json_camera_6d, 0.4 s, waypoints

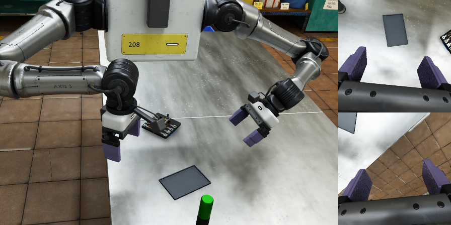R -112 72 856, -5 82 57, -35 52 -78, 94. L 225 55 1091, -74 64 22, -28 -58 76, 94. Base. Camera 867, 9 -81 -58
{"right": {"position": [-0.112, 0.072, 0.856], "rotation": [0.934, 0.240, -0.264, -0.354, 0.516, -0.780], "gripper": 0.094}, "left": {"position": [0.225, 0.055, 1.091], "rotation": [-0.614, -0.505, -0.606, -0.277, -0.581, 0.765], "gripper": 0.094}, "base": [0.000, 0.000, 0.000]}

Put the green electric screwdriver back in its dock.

{"right": {"position": [-0.203, 0.042, 0.878], "rotation": [0.986, 0.063, -0.156, -0.165, 0.558, -0.813], "gripper": 0.094}, "left": {"position": [0.225, 0.055, 1.091], "rotation": [-0.615, -0.505, -0.606, -0.277, -0.582, 0.765], "gripper": 0.094}, "base": [0.000, 0.000, 0.000]}
